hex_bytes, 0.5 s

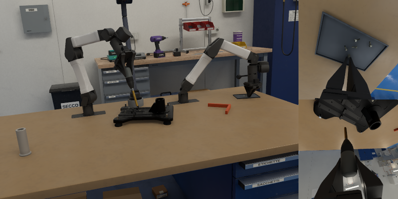R -125 238 1421, 43 71 -56, 79 0 61, 37. L 613 476 1734, 2 100 -8, 97 0 23, 8. Camera 1251, -2 26 97, 100 6 0

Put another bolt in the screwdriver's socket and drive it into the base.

6418C079E8754A2B9BA2E8007FF8007F87FE801E57
